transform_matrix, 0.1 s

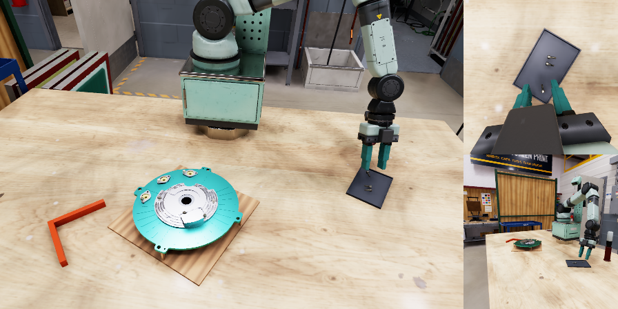R 213 470 47, 37 7 -93, 20 -98 1, 40. Camera 916 107 600, -78 -6 -62, -11 99 3
matrix: 0.909 0.199 0.366 0.213 0.188 -0.980 0.067 0.470 0.372 0.007 -0.928 0.047; gripper: 0.040

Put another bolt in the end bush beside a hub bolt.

matrix: 0.907 0.208 0.365 0.213 0.196 -0.978 0.071 0.470 0.372 0.007 -0.928 0.046; gripper: 0.013
